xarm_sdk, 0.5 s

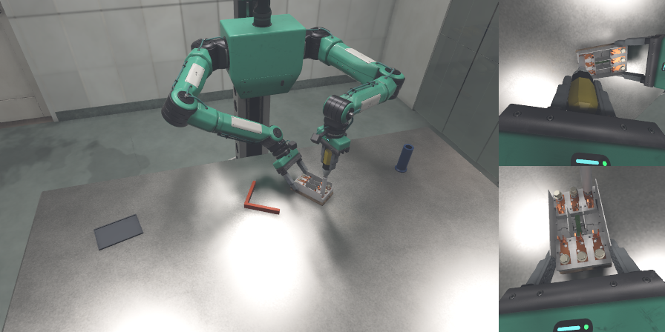R 561 20 27, 59 43 -68, 59 -81 0, 79. L 659 63 190, 0 0 -100, -96 -28 0, 33. Base. Camera 1457 -415 943, -74 19 -65, 25 97 -1
right.set_servo_cartesian([560.7, 19.5, 27.3, -179.9, -47.1, 36.1])
right.set_gripper_position(607)
left.set_servo_cartesian([659.3, 62.9, 190.4, -179.8, -0.3, -73.8])
left.set_gripper_position(256)
base.move(0.0, 0.0, 0.0)

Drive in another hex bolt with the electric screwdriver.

right.set_servo_cartesian([560.7, 18.8, 19.6, -179.9, -46.2, 35.9])
right.set_gripper_position(531)
left.set_servo_cartesian([660.0, 62.9, 184.2, -180.0, -0.3, -73.8])
left.set_gripper_position(0)
base.move(-0.1, 0.0, 0.0)
